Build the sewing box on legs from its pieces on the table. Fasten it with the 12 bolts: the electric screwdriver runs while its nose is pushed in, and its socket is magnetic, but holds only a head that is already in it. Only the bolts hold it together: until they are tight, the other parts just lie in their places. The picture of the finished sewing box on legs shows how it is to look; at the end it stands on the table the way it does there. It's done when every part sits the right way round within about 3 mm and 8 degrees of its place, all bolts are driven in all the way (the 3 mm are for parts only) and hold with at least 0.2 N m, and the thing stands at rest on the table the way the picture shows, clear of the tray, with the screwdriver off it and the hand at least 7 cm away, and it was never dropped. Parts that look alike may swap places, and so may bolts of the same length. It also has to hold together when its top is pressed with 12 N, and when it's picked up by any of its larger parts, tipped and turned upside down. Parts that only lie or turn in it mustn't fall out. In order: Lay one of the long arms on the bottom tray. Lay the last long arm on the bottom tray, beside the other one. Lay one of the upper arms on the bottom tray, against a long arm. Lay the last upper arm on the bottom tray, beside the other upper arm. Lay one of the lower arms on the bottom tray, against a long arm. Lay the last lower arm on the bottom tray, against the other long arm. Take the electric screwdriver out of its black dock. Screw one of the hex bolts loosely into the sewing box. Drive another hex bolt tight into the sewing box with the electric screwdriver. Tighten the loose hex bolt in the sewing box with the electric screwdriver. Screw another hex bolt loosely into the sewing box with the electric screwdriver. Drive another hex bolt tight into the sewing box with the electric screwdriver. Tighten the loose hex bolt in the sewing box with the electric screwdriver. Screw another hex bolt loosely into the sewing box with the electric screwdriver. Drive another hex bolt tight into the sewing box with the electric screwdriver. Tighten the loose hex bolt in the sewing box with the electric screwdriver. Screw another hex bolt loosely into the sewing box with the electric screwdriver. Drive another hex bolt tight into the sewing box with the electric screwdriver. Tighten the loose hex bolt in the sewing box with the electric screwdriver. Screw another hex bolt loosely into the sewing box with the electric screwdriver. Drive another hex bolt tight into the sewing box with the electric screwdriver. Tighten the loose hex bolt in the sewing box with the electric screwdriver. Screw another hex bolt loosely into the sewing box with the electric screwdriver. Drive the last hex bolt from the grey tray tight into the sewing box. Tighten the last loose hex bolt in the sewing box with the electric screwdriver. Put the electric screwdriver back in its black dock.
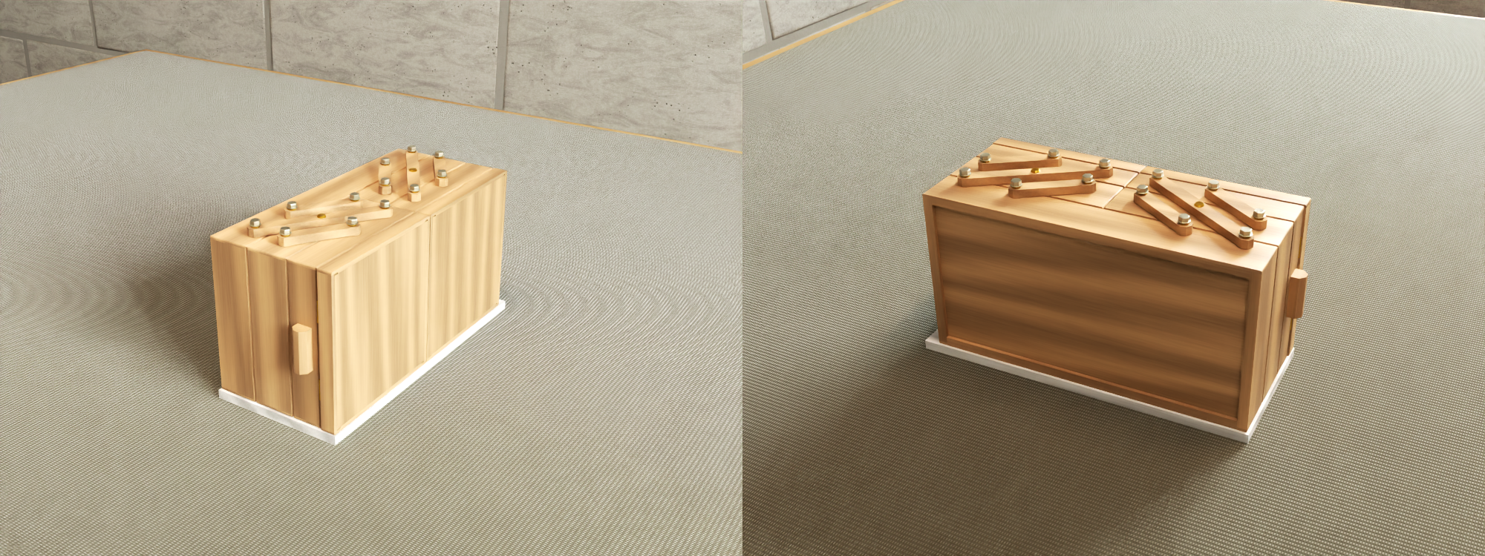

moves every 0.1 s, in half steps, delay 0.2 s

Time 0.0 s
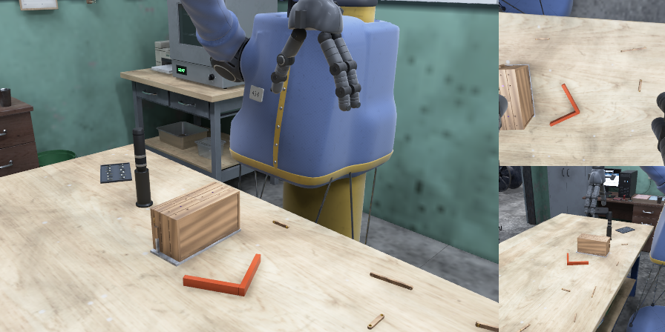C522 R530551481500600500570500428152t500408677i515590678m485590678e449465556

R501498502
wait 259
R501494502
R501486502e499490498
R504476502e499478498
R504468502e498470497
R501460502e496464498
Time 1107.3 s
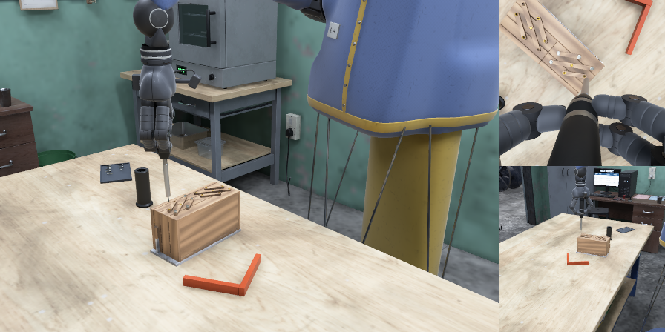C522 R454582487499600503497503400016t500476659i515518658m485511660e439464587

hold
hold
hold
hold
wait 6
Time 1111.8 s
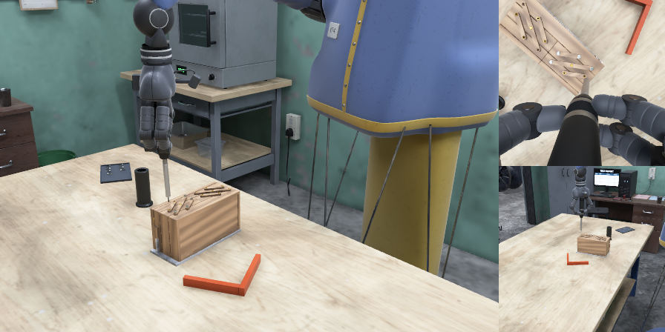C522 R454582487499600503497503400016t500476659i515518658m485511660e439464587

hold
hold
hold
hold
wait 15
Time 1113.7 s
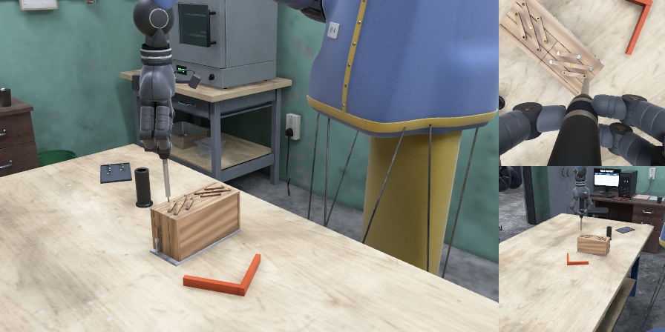C522 R454582487499600503497503400016t500476659i515518658m485511660e439464587

hold
hold
hold
hold
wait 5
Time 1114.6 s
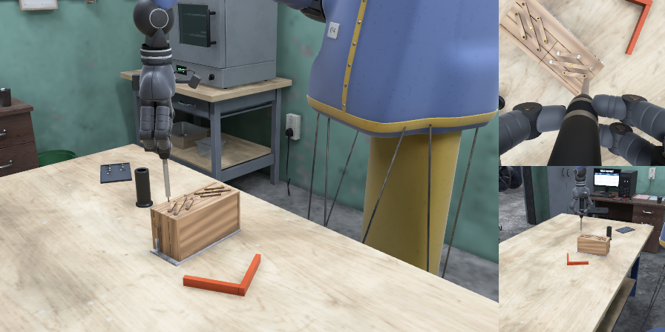C522 R454582487499600503497503400016t500476659i515518658m485511660e439464587

hold
hold
hold
hold
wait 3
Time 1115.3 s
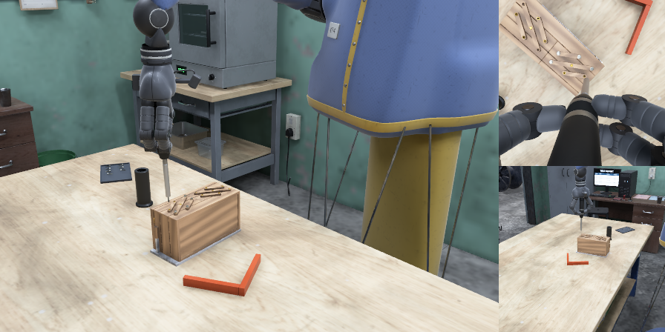C522 R454582487499600503497503400016t500476659i515518658m485511660e439464587

hold
hold
hold
hold
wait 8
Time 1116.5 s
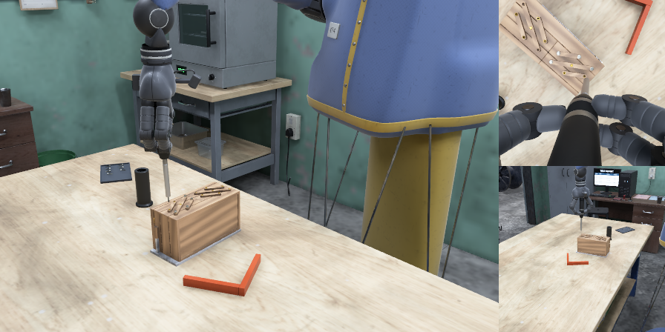C522 R454582487499600503497503400016t500476659i515518658m485511660e439464587

hold
hold
hold
hold
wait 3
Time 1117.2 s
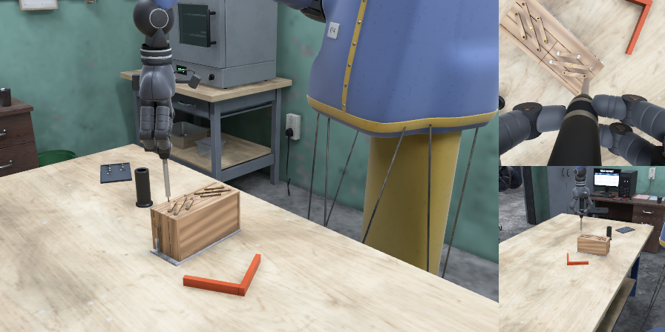C522 R454582487499600503497503400016t500476659i515518658m485511660e439464587

hold
hold
hold
hold
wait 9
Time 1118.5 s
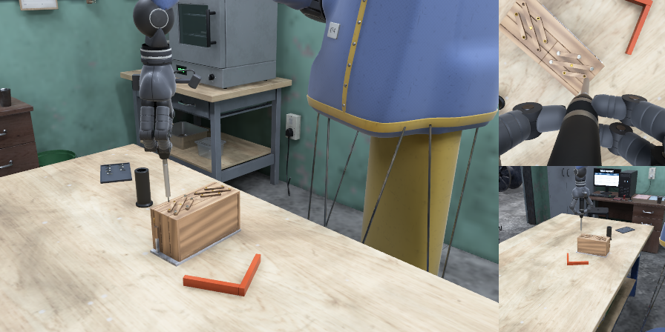C522 R454582487499600503497503400016t500476659i515518658m485511660e439464587

hold
hold
hold
hold
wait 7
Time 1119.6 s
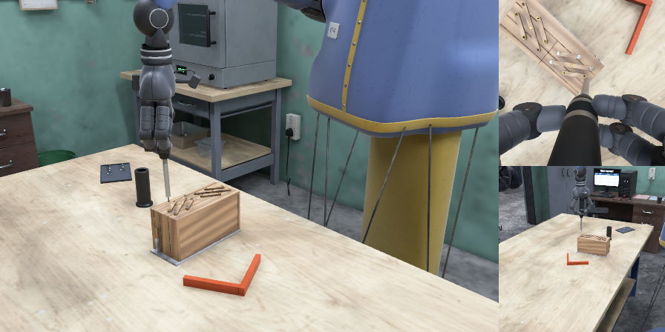C522 R454582487499600503497503400016t500476659i515518658m485511660e439464587

hold
hold
hold
hold
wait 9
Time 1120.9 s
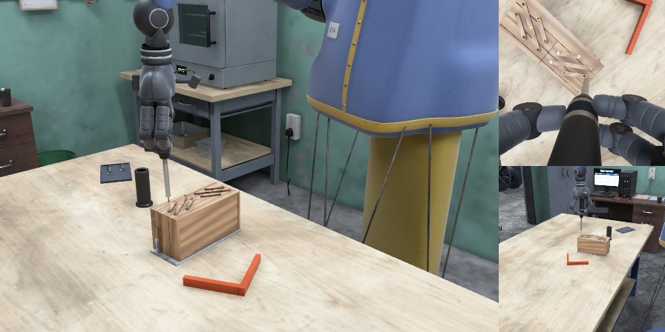C522 R454582487499600503497503400016t500476659i515518658m485511660e439464587

hold
hold
hold
hold
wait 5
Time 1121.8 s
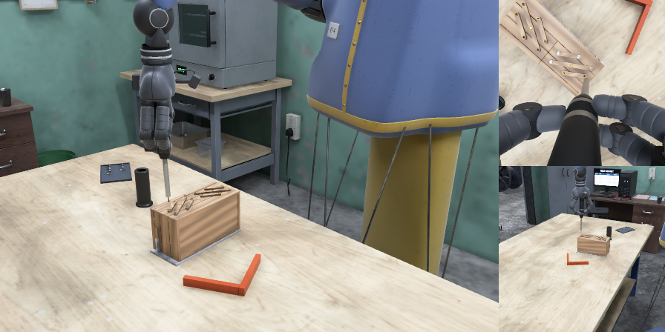C522 R454582487499600503497503400016t500476659i515518658m485511660e439464587

hold
hold
hold
hold
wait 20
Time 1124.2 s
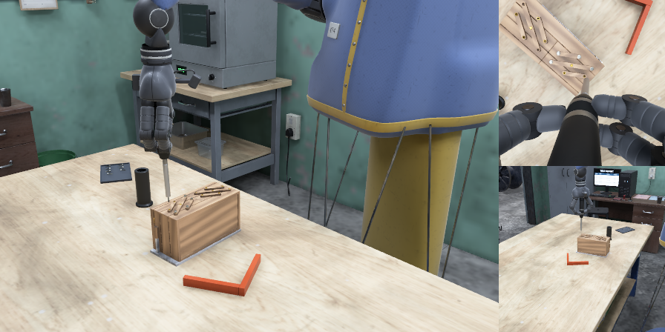C522 R454582487499600503497503400016t500476659i515518658m485511660e439464587

hold
hold
hold
hold
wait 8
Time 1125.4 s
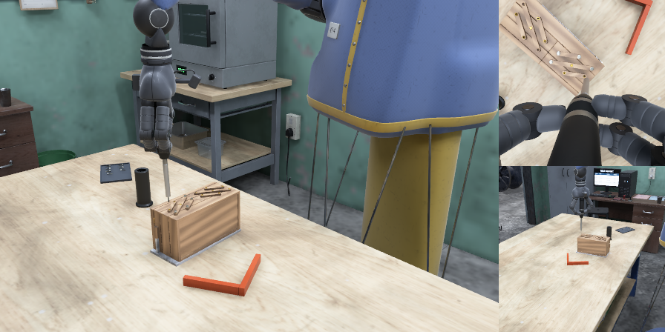C522 R454582487499600503497503400016t500476659i515518658m485511660e439464587

hold
hold
hold
hold
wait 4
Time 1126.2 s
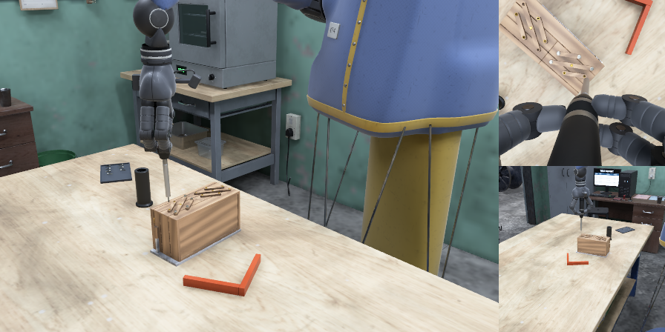C522 R454582487499600503497503400016t500476659i515518658m485511660e439464587

hold
hold
hold
hold
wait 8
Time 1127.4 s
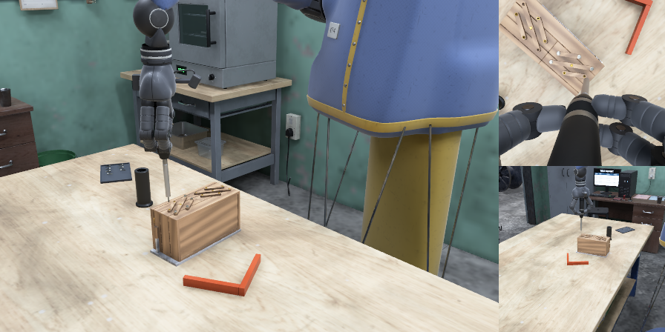C522 R454582487499600503497503400016t500476659i515518658m485511660e439464587

hold
hold
hold
hold
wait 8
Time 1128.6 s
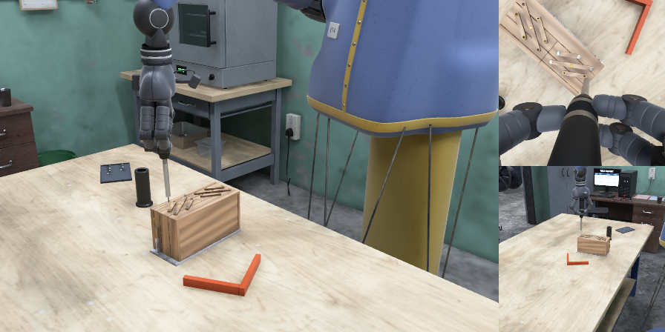C522 R454582487499600503497503400016t500476659i515518658m485511660e439464587

hold
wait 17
R502502502e504496494
R502512504e506492494
R504514504e506492494
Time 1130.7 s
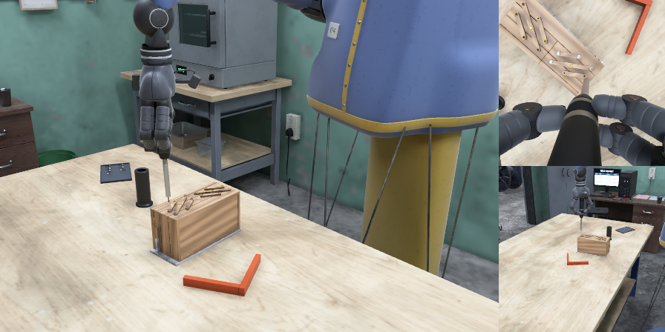C522 R454583487499600503497503400016t500476659i515518658m485511660e440463587

R504514504e506494494
R502506502
R502500502500502500500
hold
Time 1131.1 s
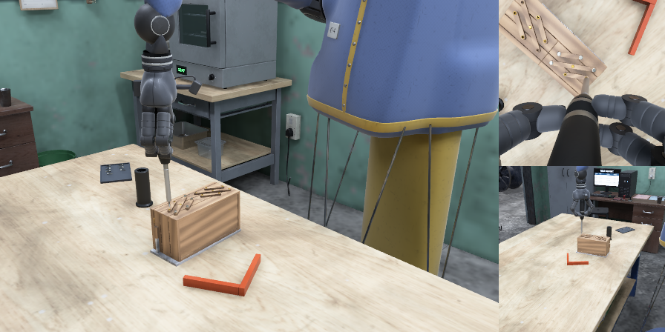C522 R454586488499600503497503400016t500476659i515518658m485511660e441461587

hold
hold
hold
hold
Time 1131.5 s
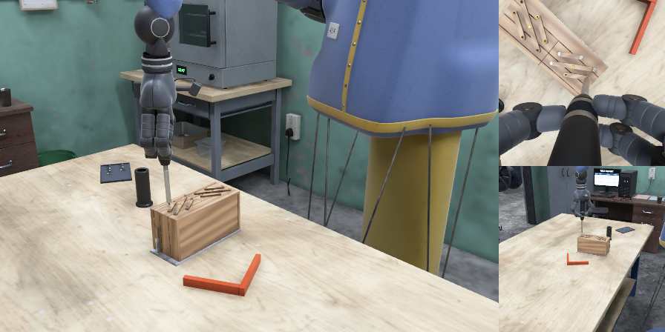C522 R454586488499600503496503400016t500476659i515518658m485511660e441461587

hold
hold
hold
hold
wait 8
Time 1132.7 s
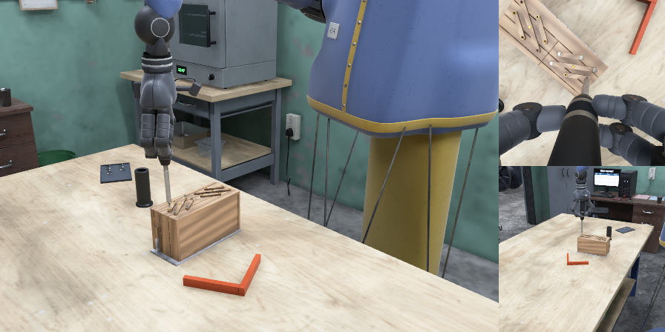C522 R454586488499600503496503400016t500476659i515518658m485511660e440461587

hold
hold
hold
hold
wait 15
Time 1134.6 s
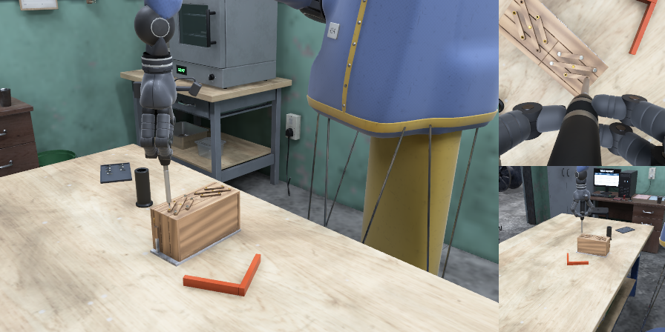C522 R454586488499600503496503400016t500476659i515518658m485511660e440461587

hold
hold
hold
hold
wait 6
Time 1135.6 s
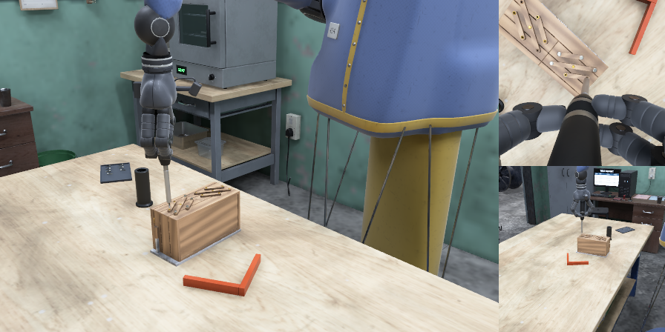C522 R454586488499600503496503400016t500476659i515518658m485511660e440461587

hold
hold
hold
hold
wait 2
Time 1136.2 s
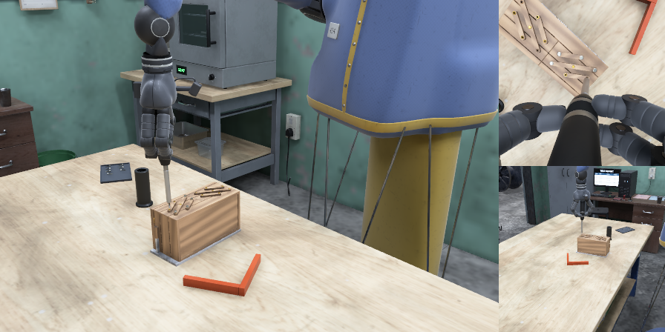C522 R454586488499600503496503400016t500476659i515518658m485511660e440461587

hold
hold
hold
hold
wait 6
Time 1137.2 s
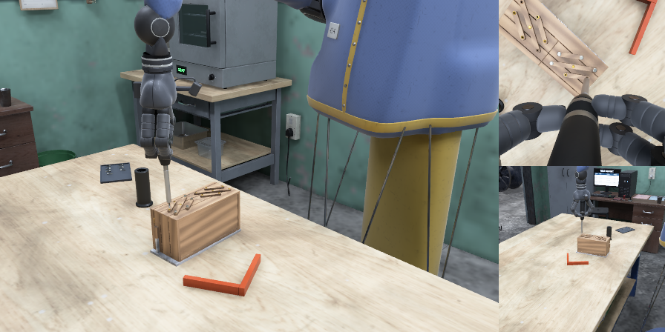C522 R454586488499600503496503400016t500476659i515518658m485511660e440461587

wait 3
R502498498
R502500498
R504504498
hold
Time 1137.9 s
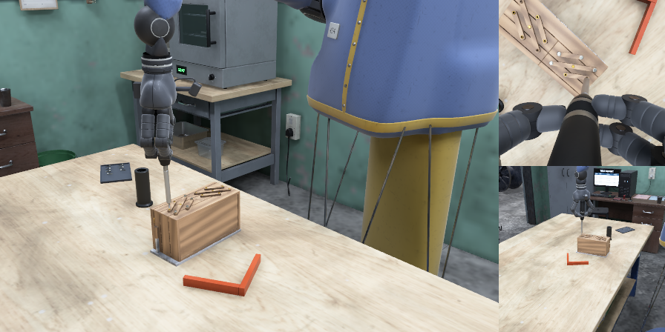C522 R454587488499600503496503400016t500476659i515518658m485511660e440462587

R502500500
hold
hold
hold
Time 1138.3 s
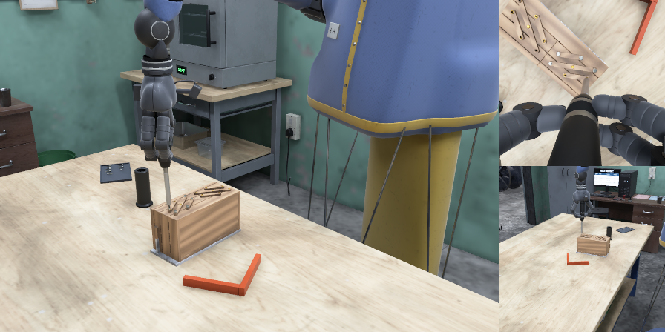C522 R454588488499600503496503400016t500476659i515518658m485511660e440462587

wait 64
R502500498
R500502500
R502504500
R502502498
R504500498
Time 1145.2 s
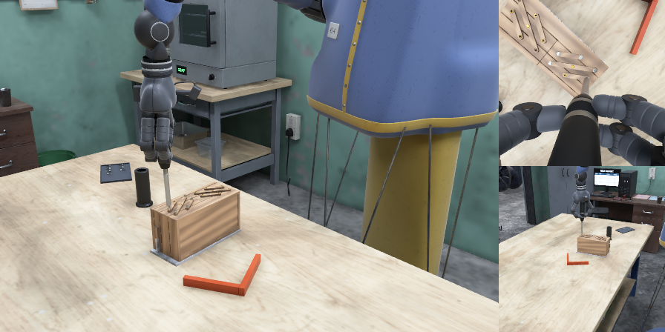C522 R453589488499600503496503400016t500476659i515518658m485511660e440463587

hold
hold
hold
hold
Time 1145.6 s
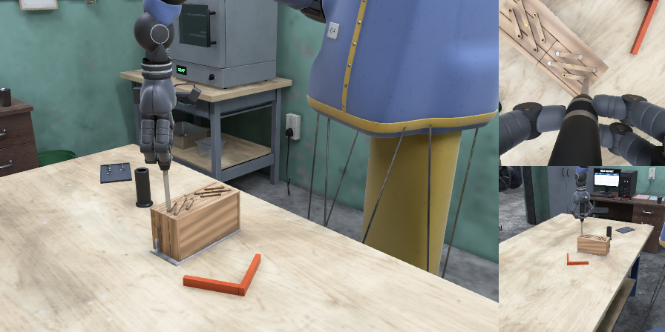C522 R454589488499600503496503400016t500476659i515518658m485511660e440463586

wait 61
R502498500
R502500500
hold
hold
hold
hold
hold
hold
hold
hold
hold
hold
hold
hold
hold
hold
hold
hold
hold
hold
hold
hold
hold
hold
hold
hold
hold
hold
hold
hold
hold
hold
hold
hold
hold
hold
hold
hold
hold
hold
hold
hold
hold
hold
hold
hold
hold
hold
hold
hold
hold
hold
hold
hold
hold
hold
hold
hold
hold
hold
hold
R504502498
R504504498
hold
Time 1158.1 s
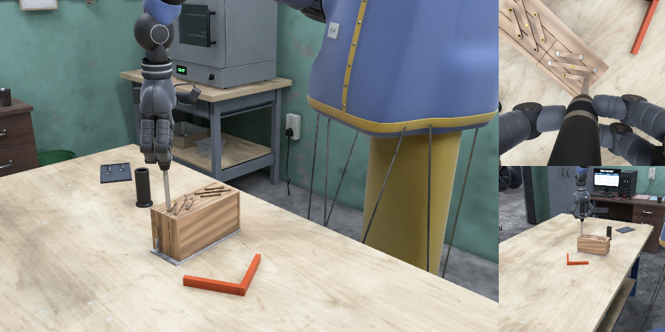C522 R453590488499600503496503400016t500476659i515518658m485511659e440464586

R502504500
hold
hold
hold
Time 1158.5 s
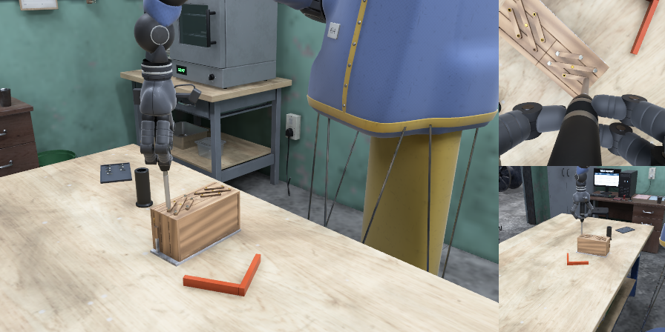C522 R453590488499600503496503400015t500476659i515518658m485511659e440464586

R504504498
hold
Rm500497499
hold
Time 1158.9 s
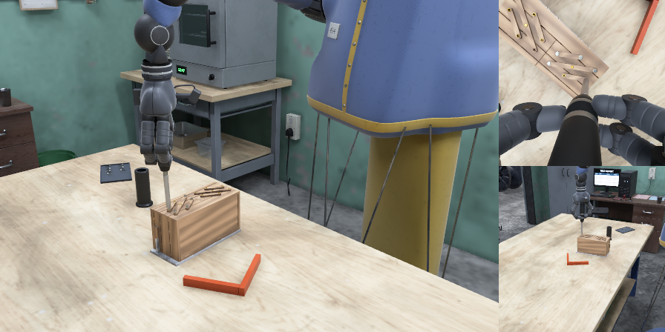C522 R454590488499600503496503400015t500476659i515518658m485511659e440464586

hold
R502504500
hold
hold
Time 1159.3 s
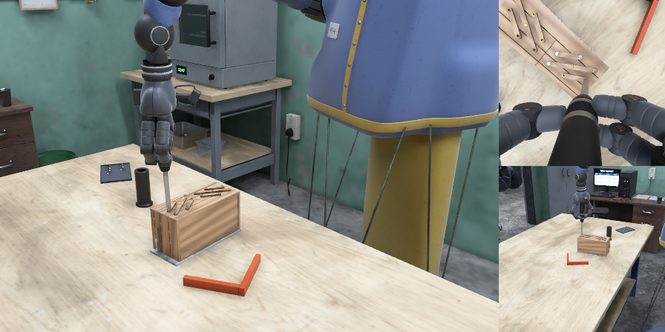C522 R453590488499600503496503400015t500476659i515518658m485511659e440464586

hold
hold
hold
hold
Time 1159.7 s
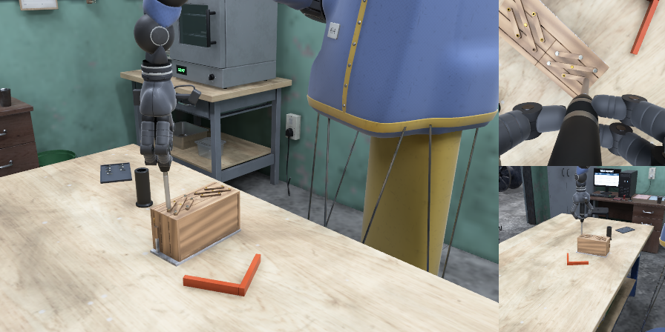C522 R453590488499600503496503400016t500476659i515518658m485511659e440464586

hold
hold
hold
hold
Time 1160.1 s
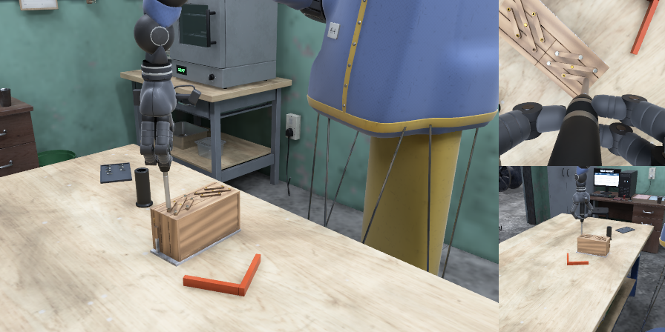C522 R453590488499600503496503400016t500476659i515518658m485511659e440464586

hold
hold
hold
hold
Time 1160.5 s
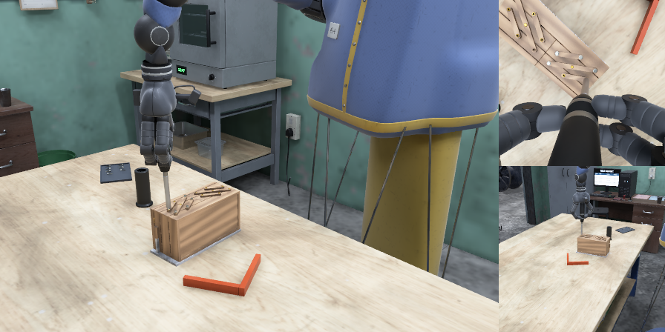C522 R453590488499600503496503400016t500476659i515518658m485511659e440464586

hold
hold
hold
Ri500486493
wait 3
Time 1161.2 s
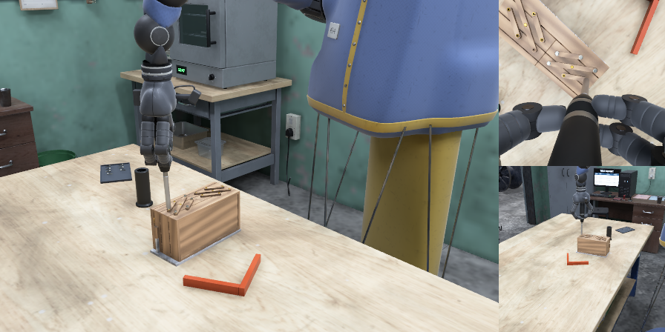C522 R453590488499600503496503400016t500476659i515518658m485511659e440464586

hold
hold
hold
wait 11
Rt500513494
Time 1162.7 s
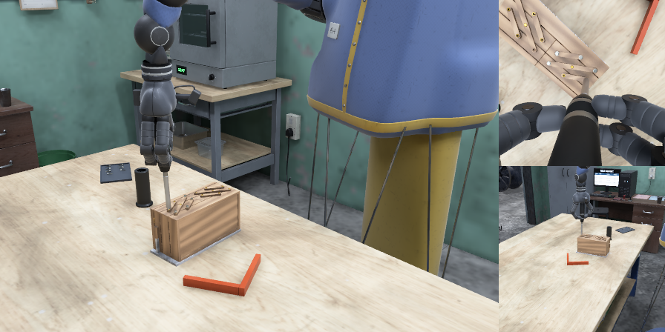C522 R453590488499600503496503400016t500476659i515518658m485511659e440464586

hold
hold
hold
hold
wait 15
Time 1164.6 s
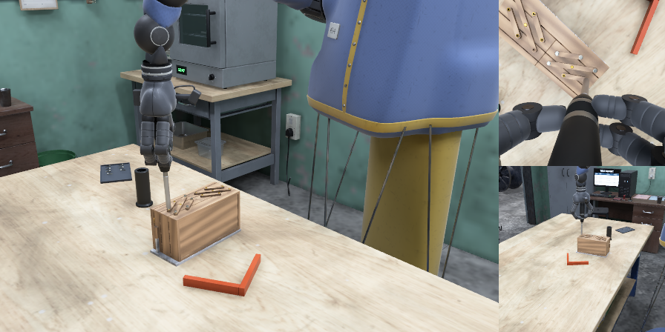C522 R453590488499600503496503400016t500476659i515518658m485511659e440464586

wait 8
R502500500
R502498500
R496498500500500494500
R488498498500500486500e492514506
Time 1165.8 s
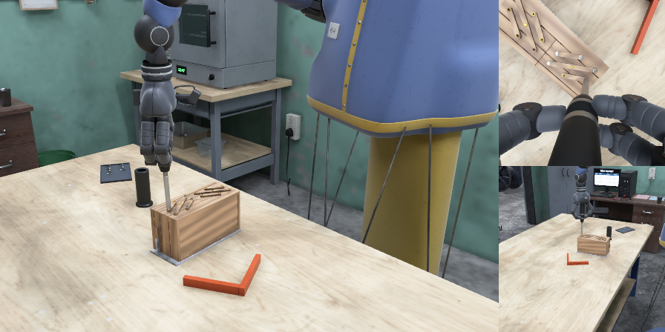C522 R453590488499600503496503400016t500476659i515518658m485511659e440464586

R476502498502498476500
R470504498502498470500
R468506498502500470500
R472508498502500472500
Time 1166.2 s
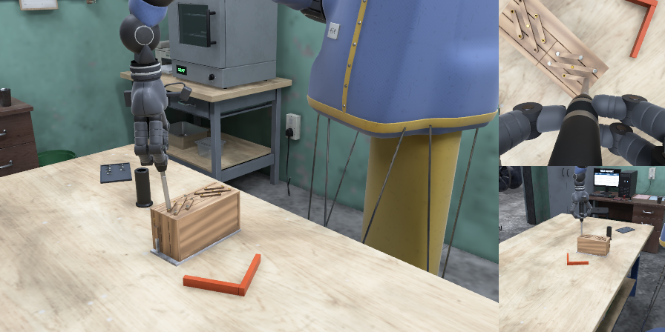C522 R450590488512599504498504400016t500476659i515518658m485511660e437469589

R480504498500500476500m500496498
R488500498500500484500
R494492502500500492500
R500482508500500500500
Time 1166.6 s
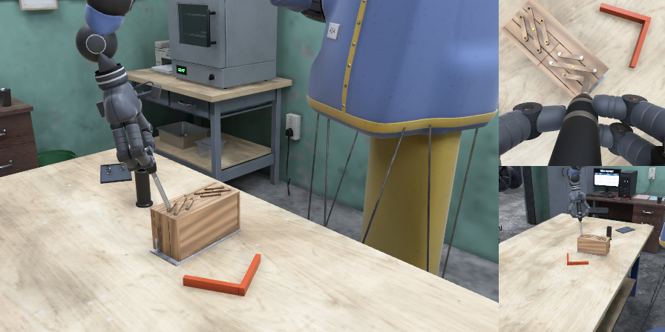C522 R444592487532594505499506400016t500476659i515518658m485511660e435475588

R504474514500500506500t500513493
R508472516502500510500
R508480512502500508500
hold
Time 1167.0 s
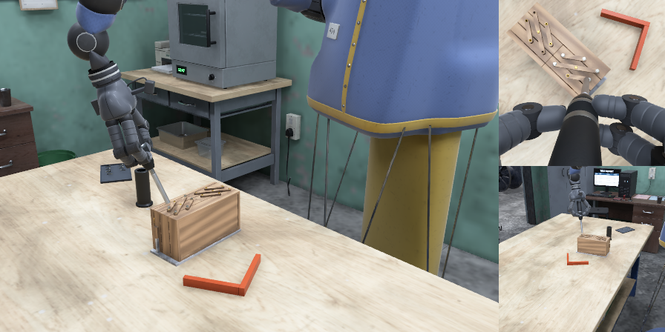C522 R444588490531595505499505400016t500476659i515518658m485511660e435472591

hold
hold
hold
hold
